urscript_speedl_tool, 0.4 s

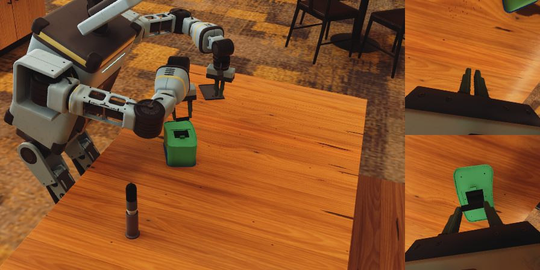R -20 982 1624, 10 100 2, -98 10 -19, 49. L 129 1011 1865, 0 100 0, -95 0 31, 9. Base. Camera 1923, 3 55 84, 100 -6 0

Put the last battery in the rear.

speedl(in_tool([-0.014, 0.012, 0.117, 0.01, 0.00, 0.04]), a=5) # right
rq_move(164) # right
speedl(in_tool([0.000, 0.000, 0.000, 0.00, 0.00, 0.00]), a=5) # left
rq_move(233) # left
set_base([0.000, 0.000, 0.000])
